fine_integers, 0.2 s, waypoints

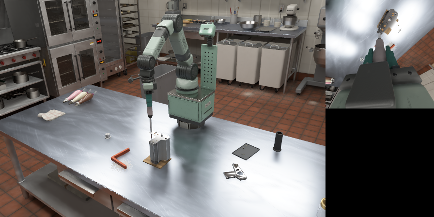R 458 11 337, -1 0 -100, 73 69 0, 35. Camera 1507 891 947, -72 -54 -43, -59 81 -4
45761,1092,33694,-12373,-28807,25,3453

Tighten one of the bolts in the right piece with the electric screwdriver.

45756,1101,33356,-12415,-28829,-25,22
